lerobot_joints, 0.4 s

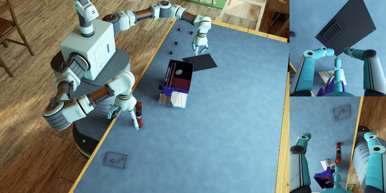R joints 126 59 -102 114 -109 125 42, 398 -307 1074, 0 0 -100, -86 51 0, 142, tips 0 -82 147, 71 41 147, -71 41 147. L joints 91 55 -95 65 -120 104 4, 555 479 875, 0 -1 -100, 89 45 -1, 26, tips 0 25 142, 17 -10 140, -16 -9 140. Torso joints 304. Base. Camera 721 -861 2034, -24 57 -79, 92 40 1
{"right_j1.pos": 126.4, "right_j2.pos": 59.0, "right_j3.pos": -102.0, "right_j4.pos": 113.9, "right_j5.pos": -109.0, "right_j6.pos": 124.6, "right_j7.pos": 42.1, "right_grip.pos": 100, "right_thumb_x.pos": 0.0, "right_thumb_y.pos": -81.8, "right_thumb_z.pos": 146.7, "right_index_x.pos": 70.7, "right_index_y.pos": 40.7, "right_index_z.pos": 146.7, "right_middle_x.pos": -70.8, "right_middle_y.pos": 40.7, "right_middle_z.pos": 146.7, "left_j1.pos": 91.1, "left_j2.pos": 55.2, "left_j3.pos": -95.3, "left_j4.pos": 65.3, "left_j5.pos": -120.2, "left_j6.pos": 104.3, "left_j7.pos": 4.0, "left_grip.pos": 18, "left_thumb_x.pos": 0.0, "left_thumb_y.pos": 25.0, "left_thumb_z.pos": 142.2, "left_index_x.pos": 16.5, "left_index_y.pos": -9.7, "left_index_z.pos": 140.3, "left_middle_x.pos": -16.2, "left_middle_y.pos": -9.4, "left_middle_z.pos": 140.5, "t1.pos": 304.5, "forward.pos": 0.0, "left.pos": 0.0, "turn_left.pos": 0.0}

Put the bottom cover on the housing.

{"right_j1.pos": 126.4, "right_j2.pos": 59.0, "right_j3.pos": -102.1, "right_j4.pos": 114.0, "right_j5.pos": -109.0, "right_j6.pos": 124.6, "right_j7.pos": 42.1, "right_grip.pos": 100, "right_thumb_x.pos": 0.0, "right_thumb_y.pos": -81.8, "right_thumb_z.pos": 146.7, "right_index_x.pos": 70.7, "right_index_y.pos": 40.7, "right_index_z.pos": 146.8, "right_middle_x.pos": -70.7, "right_middle_y.pos": 40.7, "right_middle_z.pos": 146.8, "left_j1.pos": 85.7, "left_j2.pos": 53.5, "left_j3.pos": -93.3, "left_j4.pos": 53.2, "left_j5.pos": -118.6, "left_j6.pos": 99.4, "left_j7.pos": 7.2, "left_grip.pos": 41, "left_thumb_x.pos": 0.0, "left_thumb_y.pos": 37.1, "left_thumb_z.pos": 146.7, "left_index_x.pos": 32.0, "left_index_y.pos": -18.4, "left_index_z.pos": 146.5, "left_middle_x.pos": -32.0, "left_middle_y.pos": -18.4, "left_middle_z.pos": 146.6, "t1.pos": 304.5, "forward.pos": 0.0, "left.pos": 0.0, "turn_left.pos": 0.0}
